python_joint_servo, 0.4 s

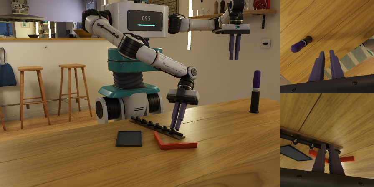R joints 69 -6 -111 71 -128 100 -32, 469 -63 29, 34 -55 -76, 87 50 3, 10. L joints 78 82 -61 116 -84 106 5, 359 400 286, 0 0 -100, -50 -87 0, 15. Torso joints 399. Base. Camera 1261 -707 379, -84 51 -20, 52 86 0
right.servo_j([1.213, -0.104, -1.937, 1.246, -2.241, 1.746, -0.560])
right.gripper.move(0.010)
left.servo_j([1.358, 1.434, -1.062, 2.030, -1.464, 1.847, 0.079])
left.gripper.move(0.015)
torso.move(0.399)
base.move(0.000, 0.000, 0.000)

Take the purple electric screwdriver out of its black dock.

right.servo_j([1.219, -0.105, -1.932, 1.253, -2.236, 1.754, -0.559])
right.gripper.move(0.021)
left.servo_j([1.355, 1.435, -1.063, 2.017, -1.470, 1.844, 0.064])
left.gripper.move(0.055)
